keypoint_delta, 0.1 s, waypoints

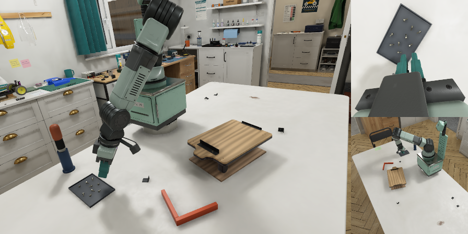R -286 456 593, -36 93 -1, -3 -1 100, 12. Camera 517, -3 41 91, 100 8 0

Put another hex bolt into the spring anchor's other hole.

R447528490482494511490495511
